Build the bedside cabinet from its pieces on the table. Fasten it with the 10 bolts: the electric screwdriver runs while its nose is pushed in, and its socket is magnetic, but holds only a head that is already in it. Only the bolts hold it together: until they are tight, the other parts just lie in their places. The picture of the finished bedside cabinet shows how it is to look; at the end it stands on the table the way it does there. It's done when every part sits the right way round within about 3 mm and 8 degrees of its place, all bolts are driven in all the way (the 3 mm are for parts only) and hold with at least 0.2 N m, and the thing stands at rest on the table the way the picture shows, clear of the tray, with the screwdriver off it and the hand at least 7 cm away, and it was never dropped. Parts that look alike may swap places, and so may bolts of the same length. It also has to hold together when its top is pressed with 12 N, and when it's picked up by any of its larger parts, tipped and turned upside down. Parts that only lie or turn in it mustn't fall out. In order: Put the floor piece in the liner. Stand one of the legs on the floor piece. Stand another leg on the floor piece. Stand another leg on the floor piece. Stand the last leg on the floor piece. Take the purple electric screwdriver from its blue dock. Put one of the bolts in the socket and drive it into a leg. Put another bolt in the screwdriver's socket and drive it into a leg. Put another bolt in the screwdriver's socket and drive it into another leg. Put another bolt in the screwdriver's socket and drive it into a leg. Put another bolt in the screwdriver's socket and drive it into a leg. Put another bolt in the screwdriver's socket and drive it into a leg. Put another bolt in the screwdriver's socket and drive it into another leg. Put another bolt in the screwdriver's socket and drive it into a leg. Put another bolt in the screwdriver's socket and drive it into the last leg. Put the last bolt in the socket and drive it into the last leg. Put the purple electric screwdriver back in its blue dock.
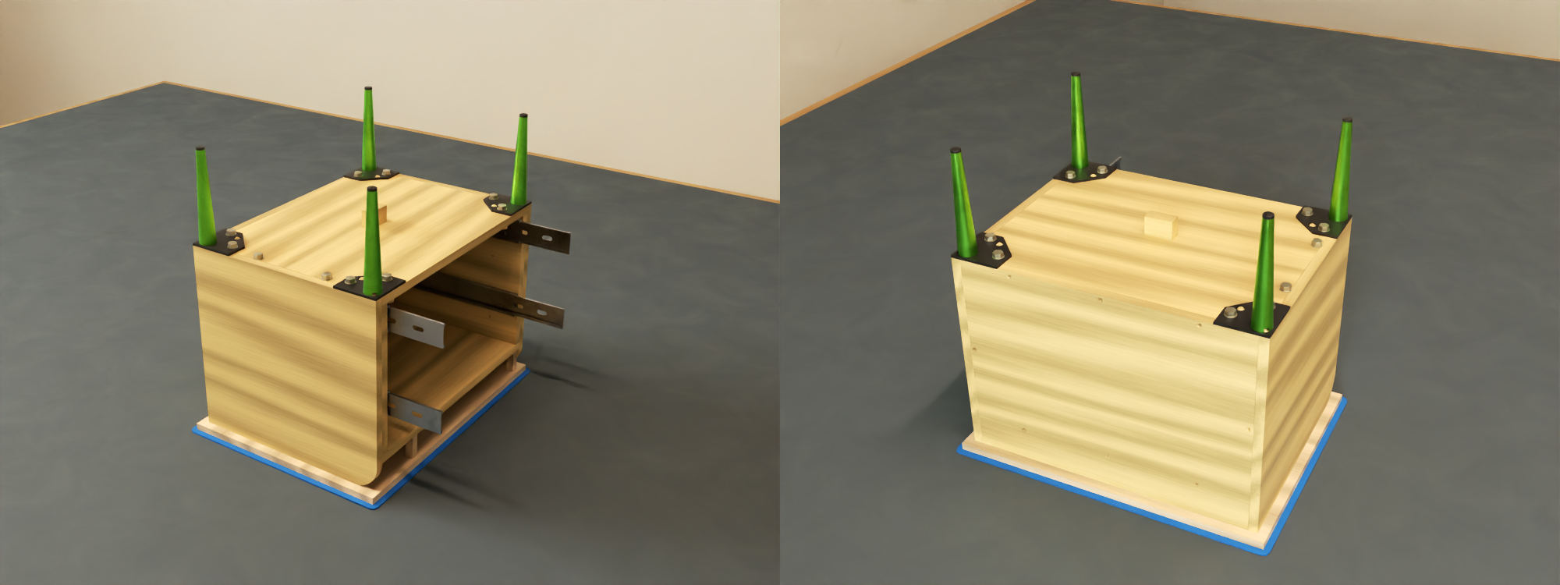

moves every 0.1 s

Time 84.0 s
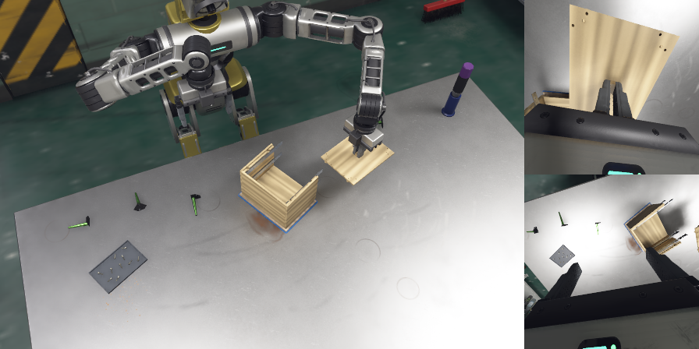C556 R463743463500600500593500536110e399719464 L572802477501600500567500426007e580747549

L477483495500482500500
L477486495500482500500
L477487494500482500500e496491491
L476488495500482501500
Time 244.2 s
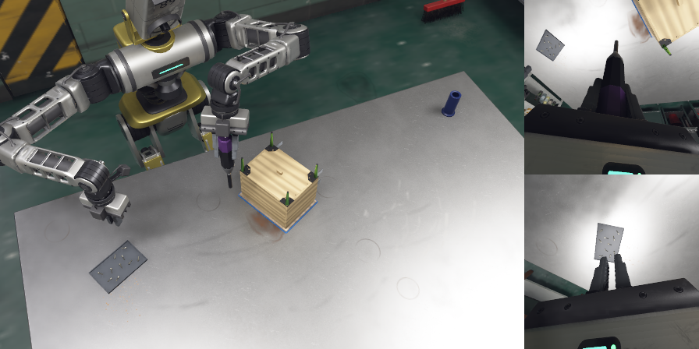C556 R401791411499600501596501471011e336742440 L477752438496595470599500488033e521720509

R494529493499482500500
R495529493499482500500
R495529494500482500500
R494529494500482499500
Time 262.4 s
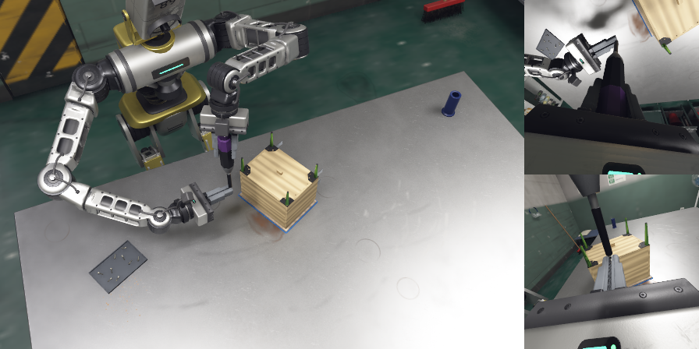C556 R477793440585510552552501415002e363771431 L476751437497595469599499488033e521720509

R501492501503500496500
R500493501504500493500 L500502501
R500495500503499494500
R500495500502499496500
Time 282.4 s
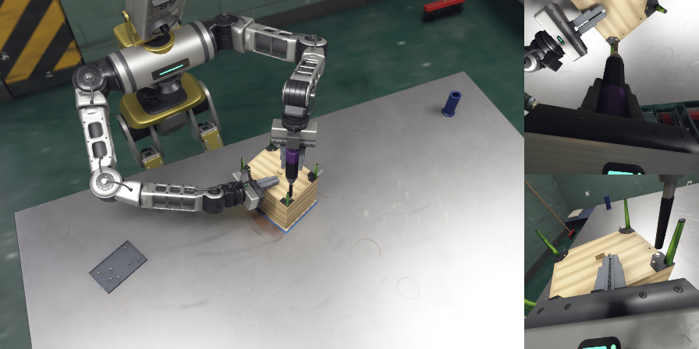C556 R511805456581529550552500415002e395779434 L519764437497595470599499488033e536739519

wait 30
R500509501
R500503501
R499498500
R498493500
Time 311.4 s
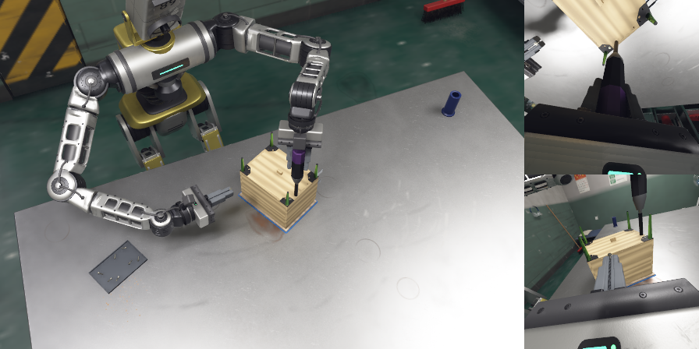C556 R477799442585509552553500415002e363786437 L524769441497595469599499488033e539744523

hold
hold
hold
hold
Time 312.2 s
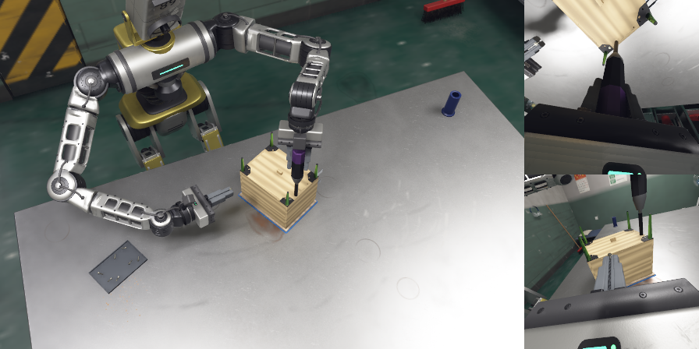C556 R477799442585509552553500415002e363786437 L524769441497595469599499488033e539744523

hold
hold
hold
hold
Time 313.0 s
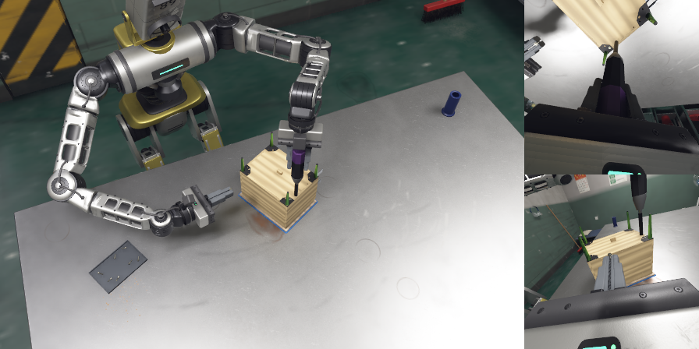C556 R477799442585509552553500415002e363786437 L523769441497595469599499488033e539744523

hold
hold
hold
L500502500
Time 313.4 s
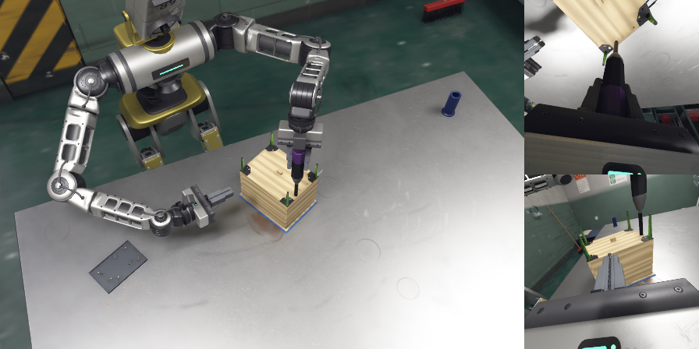C556 R477799442585509552553500415002e363786437 L523769441497595469599499488033e539744523

L500498499
L500495499
L500493500
L500484501
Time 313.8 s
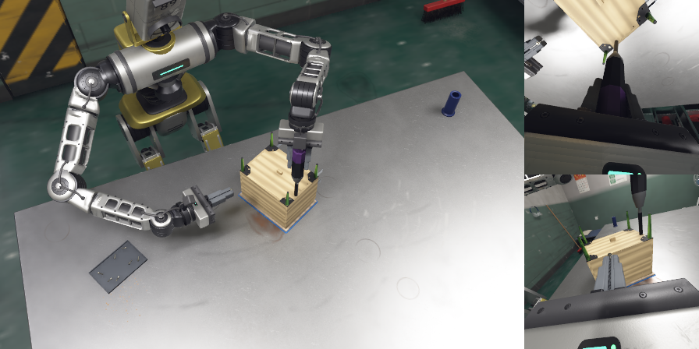C556 R478799442585509552553500415002e363786437 L524768441497595470599500488033e538744523

L498474501
L485474500
L470479498
L459485497
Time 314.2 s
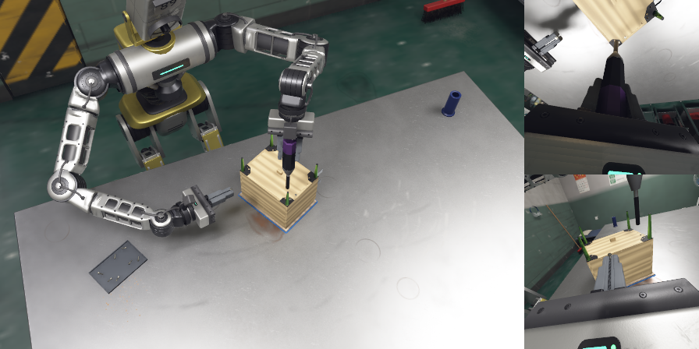C556 R478799442585509552553500415002e363786437 L515758440497595470599499488033e536739520

L454490496
L453493496
L453493497e485490483
L453492497
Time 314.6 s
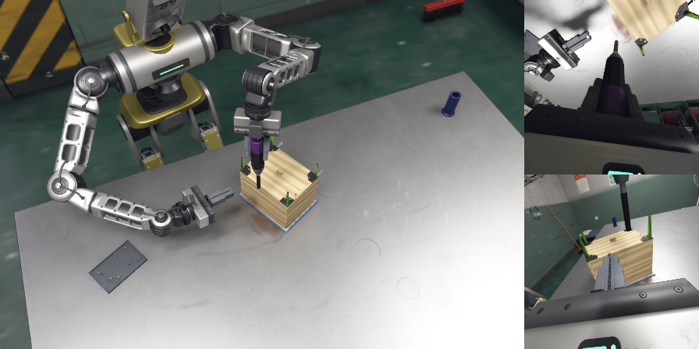C556 R478799442585509552553500415002e363785437 L494754439497595469599499488033e530735512

L454492497
R500500500 L461494497
L470495498
L481496499
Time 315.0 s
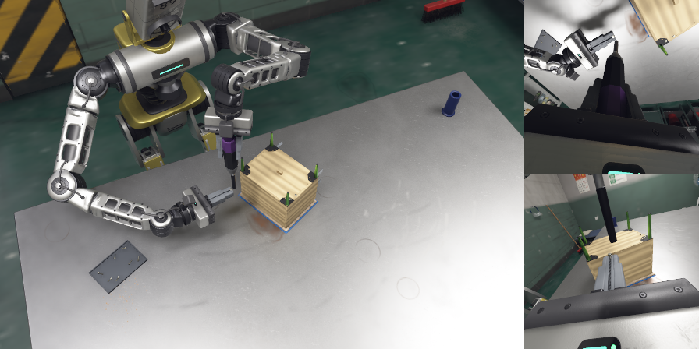C556 R478799442585509552553500415002e363785437 L478752438497595470599499488033e522732505

L491498500
L497499500
hold
hold
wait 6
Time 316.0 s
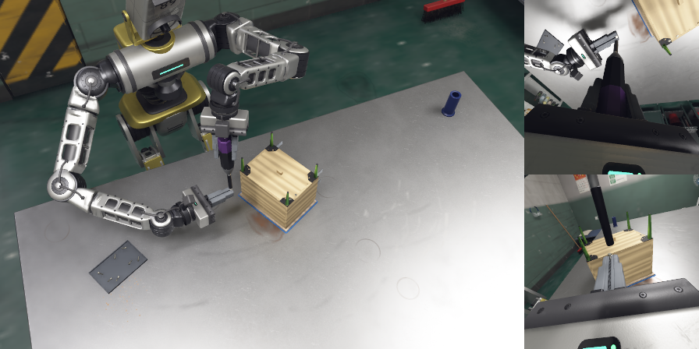C556 R478799442585509552553500415002e363785437 L477752437497595469599499488033e520731504

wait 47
R500500500500500500508
R500496498
R500492496
R501491495
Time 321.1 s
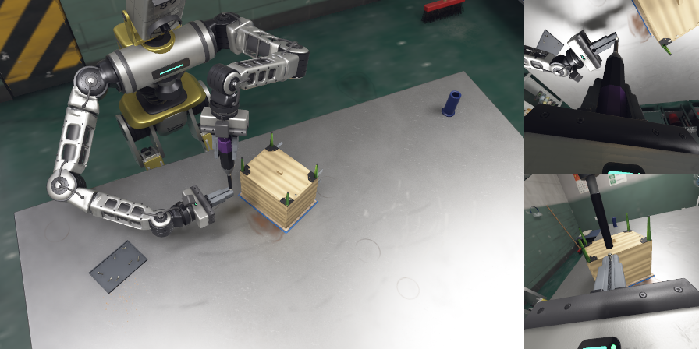C556 R478798441585509552553500415002e364785437 L477752437497595469599499488033e520732504

R500492497
R500494499
R500496500
R500496501
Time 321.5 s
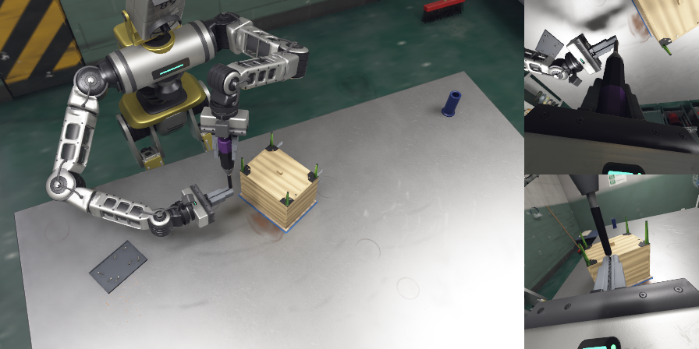C556 R478795440585509552553500415002e364783436 L477752437497595469599499488033e520731504

R500495501
R500493500
R500493500
R501493501502500497500 L500501500
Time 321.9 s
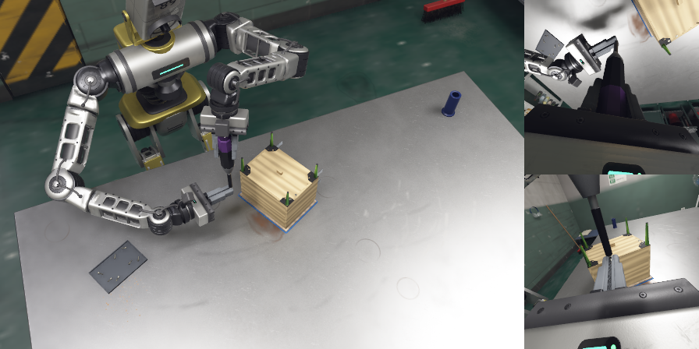C556 R478794440585510552553500415002e363782435 L477752438497595469599499488033e520731504

R501493501503500494500
R501494500503500494500
R500496500503500496500
R500497501502500497500
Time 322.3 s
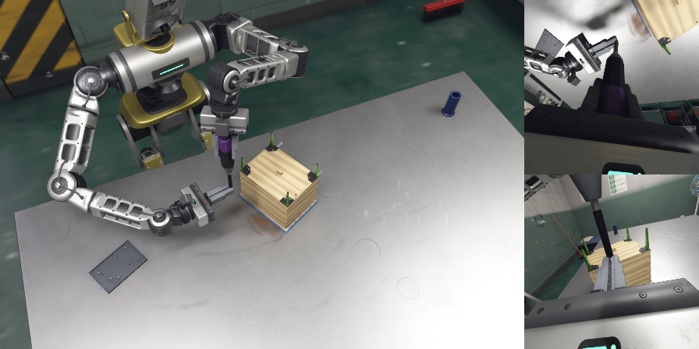C556 R478792440585502552552500415003e364785437 L477751438497595469599499488033e520731504

hold
hold
hold
R500500500
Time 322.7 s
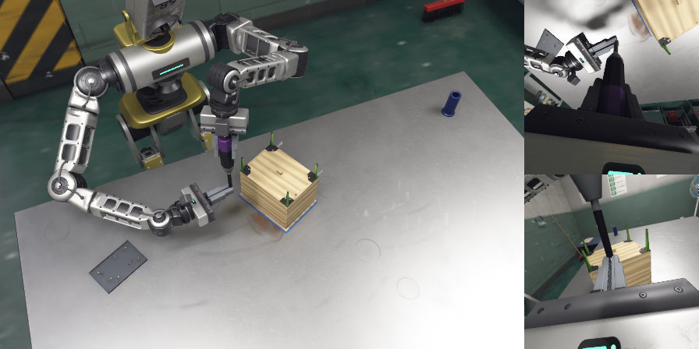C556 R478792441585501552552500415003e364786437 L477751437497595469599499488033e520731504

R500504500
R500503501
hold
R500500500
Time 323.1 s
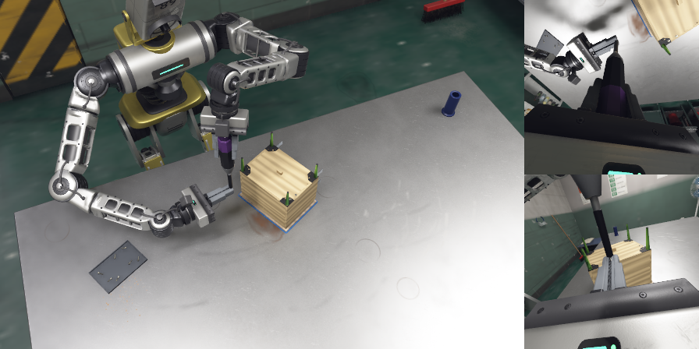C556 R478794441585501552552500415002e364787438 L477752438497595470599499488033e520731504

hold
hold
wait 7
R500500500500500500515
R500500500500500500510
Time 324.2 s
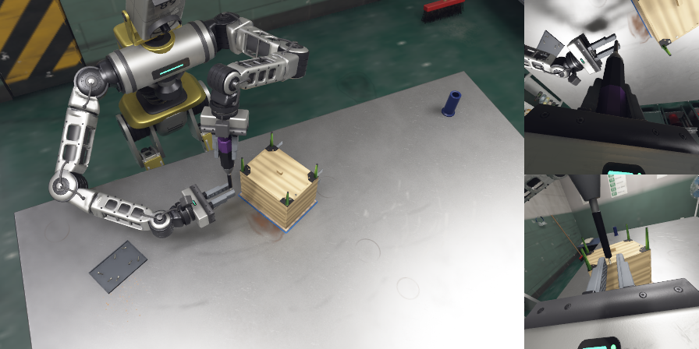C556 R478793440585501552552500415014e364787438 L477752438497595470599500488033e520731504

hold
hold
hold
R498503499
R494506497
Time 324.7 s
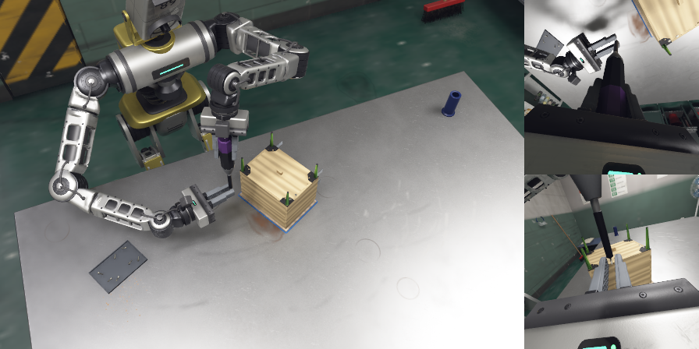C556 R478794441585501552552500415012e364787438 L477752437497595470599499488033e520732504

R486506492499500501500 L502491501
R478505487498499503500 L505481502
R474507485495499506500 L517483506
R473510485492499510503 L534493511e519500519
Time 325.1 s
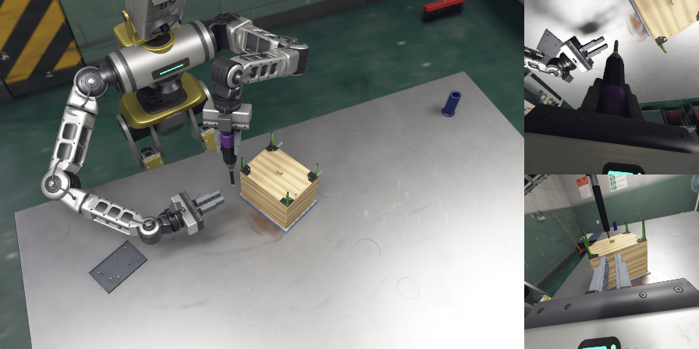C556 R471796436585505553553500415012e358784438 L478748438497595470599499487033e521729505

R473513486490498513500e483476493 L547501514
R472513486489498514497 L550503515
R470513485489498514500 L550504515
R468514484490498514500 L550504514
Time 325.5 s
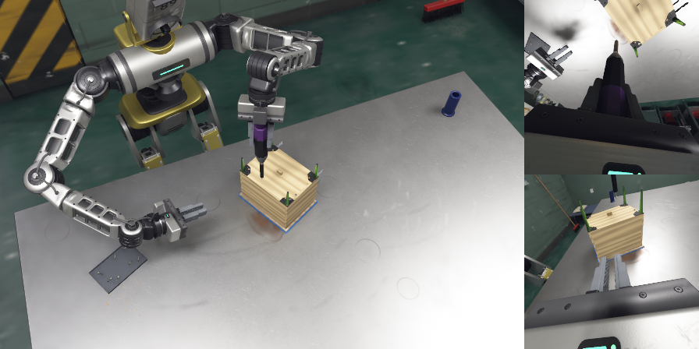C556 R456803429579532552555497417011e351774436 L502749445497595469599500487033e533733517

R468514483490498514500 L551504514
R467514482489498514500 L551504514e516506526
R466514481489498514500 L549504514
R465514481490498514500 L546506514
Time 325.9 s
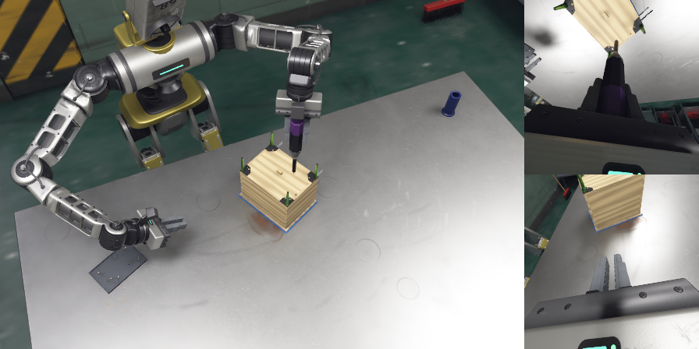C556 R441809421568556547558496419011e345768436 L524751451497595470599500487033e540737528

R464514481490498514500 L535512511
R464514481489498514500 L521520506
R464514481489498514500 L509520502
R463514480489499514500 L502515501
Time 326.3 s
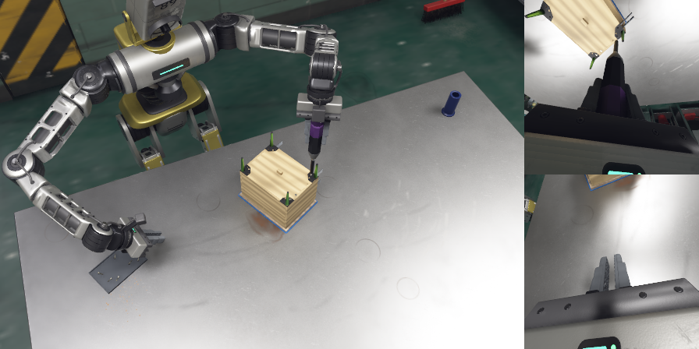C556 R425815412552576538561497421011e341763437 L535759454497595470599500487033e543742533

R464513480489498513500 L499508501
R464513481490498514500 L499504500
R465512481490498514500 L500501500
R465511481489498514500 L500500500
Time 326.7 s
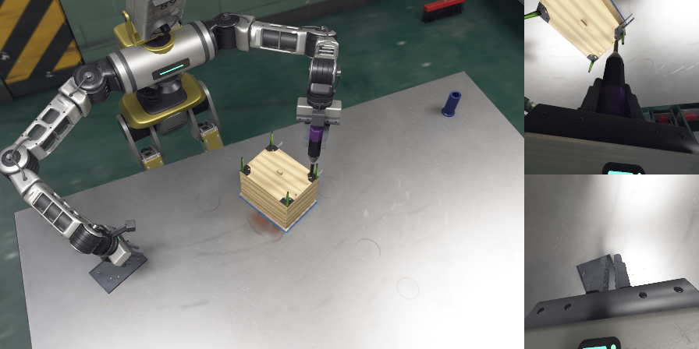C556 R409821403534591525564497423011e339761439 L535762454497595470599500488033e543744534

R466511482489499514500
R468510482490499513500
R469510482490498514500
R470510483489498514500e497495501
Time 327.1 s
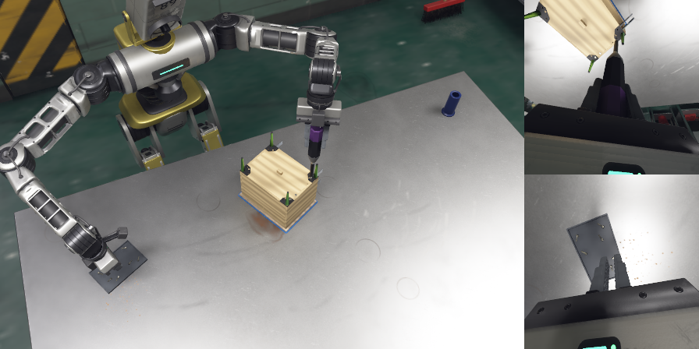C556 R394826395513599511567499425011e337760440 L535762454497595470599499488033e543744534

R475513487491498511500 Le500498502
R482517490493499508500
R490516494496500505500
R496509498
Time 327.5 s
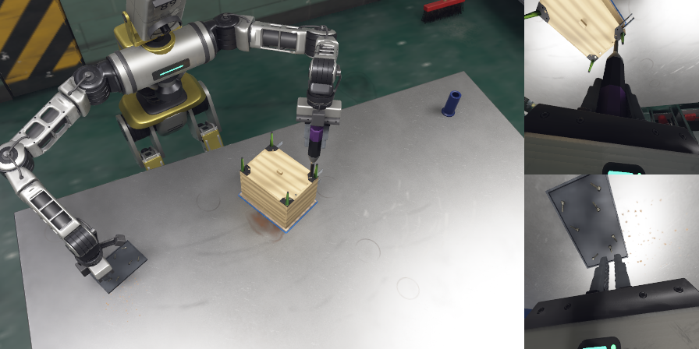C556 R386832391500600501568500426011e336759440 L535762454497595470599499488033e543743534

R499504500
hold
hold
hold
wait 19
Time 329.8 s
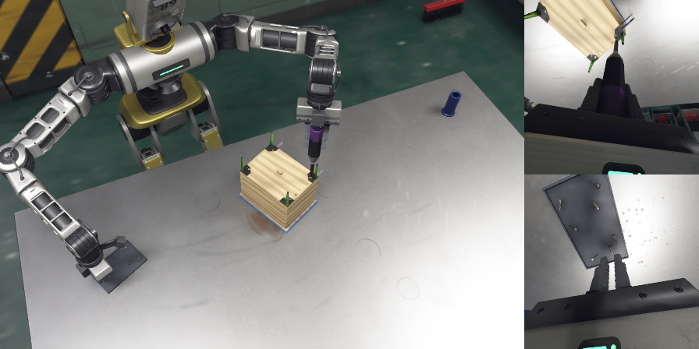C556 R385833391500600500568500426011e336760440 L535762454497595470599499488033e543743534

R500503500 L500500501
R500511501500499501500 L500503501
R500517501 L500505501
R501516500500499500500 L500504501
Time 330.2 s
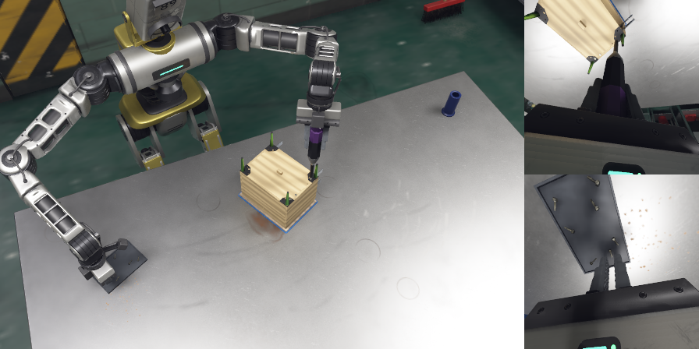C556 R385838391499600501569501427011e338761439 L535764454497595470599499487033e544744535

R500512500 L500502501
R500509500 L500501501
R500508500 L500502500
L500503500
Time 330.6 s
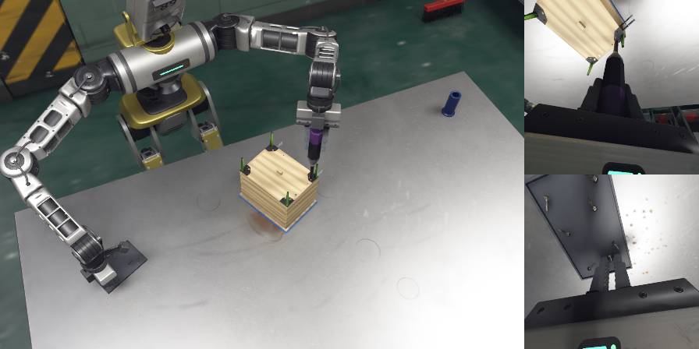C556 R386842391499600501569501428011e339763439 L535766454497595470599500487033e544745535

R499501500 L500503501
L500503501
L500503500
hold
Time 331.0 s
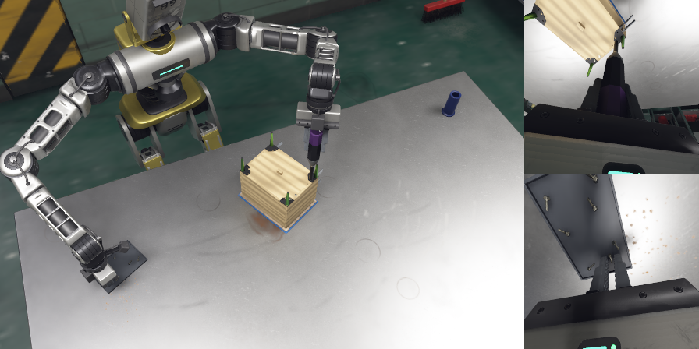C556 R386842391499600500569501428011e339763439 L535767454497595469599500488033e544746536

R500501500500500500489
hold
hold
hold
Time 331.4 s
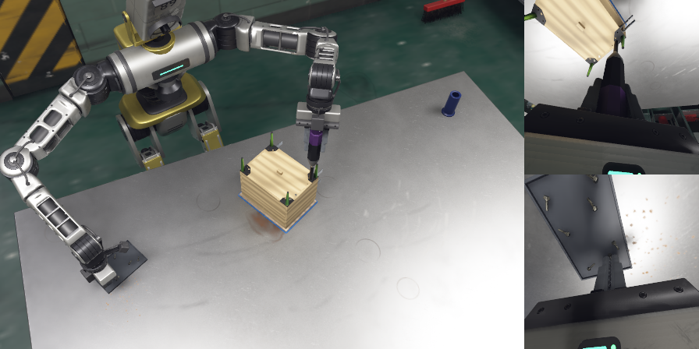C556 R386842391500600500569501428002e339763439 L535767454497595469599500487033e544746536

hold
hold
hold
hold
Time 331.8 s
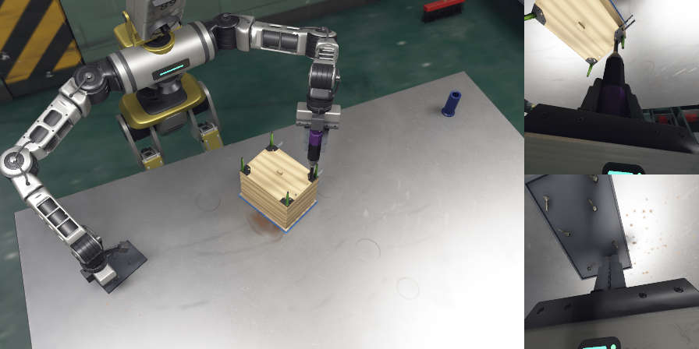C556 R386842391500600500569501428002e339763439 L535767454497595469599500487033e544746536

hold
hold
hold
hold
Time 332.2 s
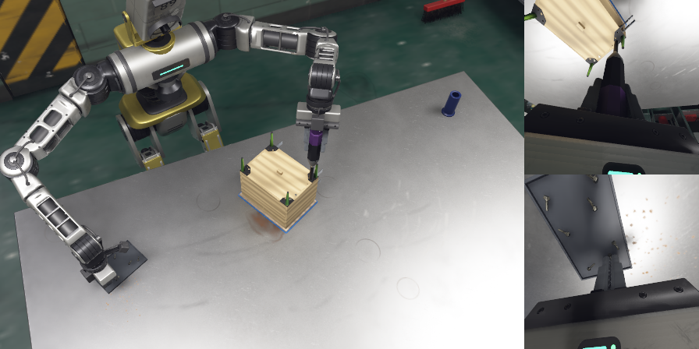C556 R386842391500600500569501428002e339763439 L535767454497595469599500487033e544746536

L500503500
hold
L500503500
hold
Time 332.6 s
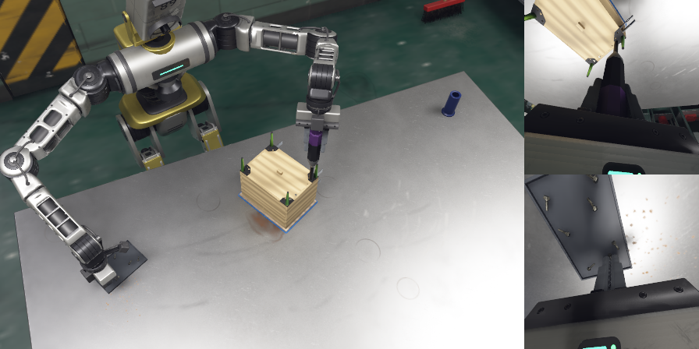C556 R386842391500600500569500428002e339763439 L535767454497595469599499487033e544746536

hold
hold
hold
Le499507497
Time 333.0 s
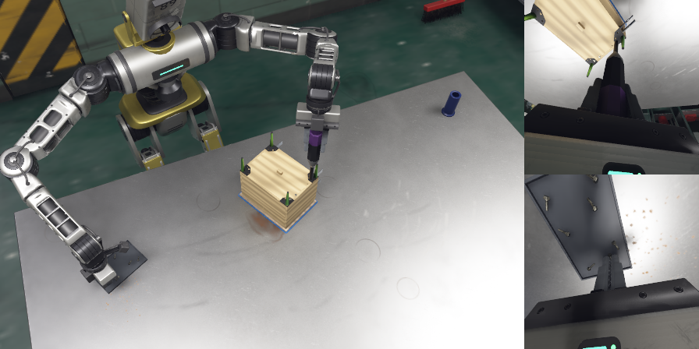C556 R386842391500600500569500428002e339763439 L535767455497595469599499488033e544746536

R500500500 L500503500
R500493501
R502485501501500499500 L501503500
R507483504502500497500
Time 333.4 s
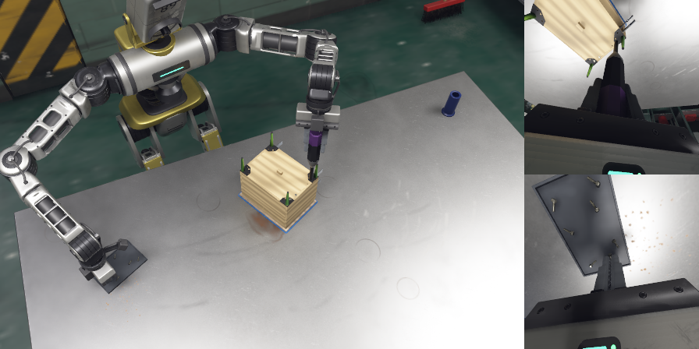C556 R386838391501600501569500428002e337763439 L535768454497595469599499488033e544748536

R512485507504501495500
R517487509506501492500 L500504500
R521488512508501491500
R523490514508502490500
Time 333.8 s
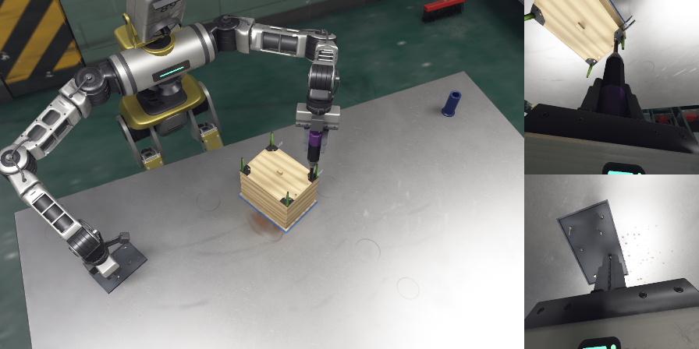C556 R394832396513599511568499426002e337762439 L535768454497595469599499488033e544748536

R525491513508502490500 L501504500
R525492514508501490500
R526491514508501489500 L500505500
R527490515508502489500
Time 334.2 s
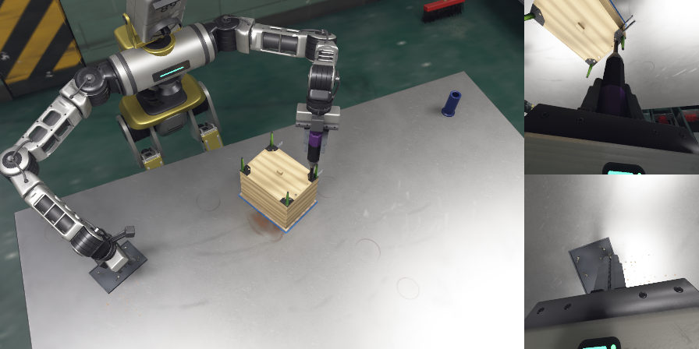C556 R406828402529593522565497424002e338763439 L535768454497595469599499488033e544748536

R527489515508502490500
R527490515508501490500
R528489515508501489500 L501504500
R528489516508502489500
